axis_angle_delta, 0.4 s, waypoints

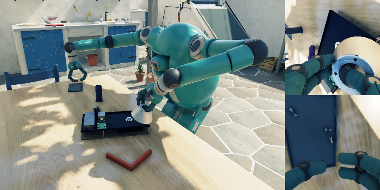R 497 -443 55, -14 12 -98, -95 25 17, 15, tips 0 -17 130, 12 15 130, -12 16 130. L 416 251 154, 12 -70 -71, -1 71 -70, 0, tips 0 9 145, 12 -4 146, -12 -7 146. Base. Camera 892 1031 590, -48 -78 -39, -86 52 1

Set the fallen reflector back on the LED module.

right position: 0.0 2.1 9.2; rotation: 0.84 0.04 -0.55 19.8; gripper: 9.0; thumb: 0.0 -3.8 1.6; index: 0.0 4.2 1.6; middle: 0.0 4.2 1.6
left position: 0.9 -3.1 3.5; rotation: -0.14 -0.55 -0.82 28.6; thumb: 0.0 -0.5 -0.2; index: 0.0 0.7 -0.3; middle: 0.0 0.2 0.0
base: 0.0 0.0 0.0
